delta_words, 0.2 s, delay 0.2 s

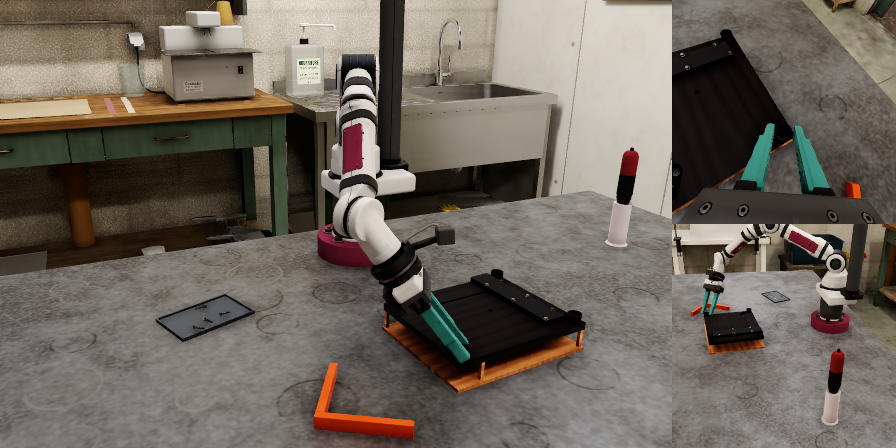R 179 471 778, 61 79 -8, -13 0 -99, 27. Camera 537, 0 34 94, 100 0 0

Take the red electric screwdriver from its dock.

R up 16 tipaway 0
